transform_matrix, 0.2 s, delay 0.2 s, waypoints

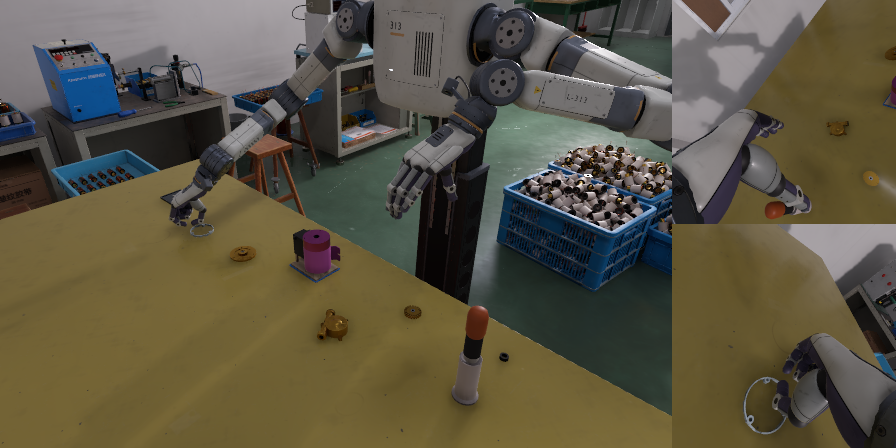R 529 -475 19, 0 -1 -100, 79 -61 0, 3, tips 18 34 106, 18 61 108, 6 44 74, -10 40 66, -21 39 59. L 430 270 333, 0 0 -100, -91 42 0, 96, tips 15 12 123, 21 -106 124, 4 -106 125, -13 -107 122, -28 -104 102. Base. Camera 1038 692 712, -59 -63 -50, -72 70 -2
right matrix: 0.611 0.792 0.000 0.529 0.792 -0.611 -0.006 -0.475 -0.005 0.003 -1.000 0.019; gripper: 0.003; thumb: 0.018 0.034 0.106; index: 0.018 0.061 0.108; middle: 0.006 0.044 0.074; ring: -0.010 0.040 0.066; little: -0.021 0.039 0.059
left matrix: -0.425 -0.905 0.002 0.430 -0.905 0.425 -0.001 0.270 0.000 -0.002 -1.000 0.333; gripper: 0.096; thumb: 0.015 0.012 0.123; index: 0.021 -0.106 0.124; middle: 0.004 -0.106 0.125; ring: -0.013 -0.107 0.122; little: -0.028 -0.104 0.102
base: 0.000 0.000 0.000

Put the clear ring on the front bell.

right matrix: 0.617 0.787 0.004 0.530 0.787 -0.617 -0.009 -0.474 -0.005 0.009 -1.000 0.000
left matrix: -0.420 -0.907 0.003 0.430 -0.907 0.420 -0.004 0.270 0.003 -0.004 -1.000 0.333
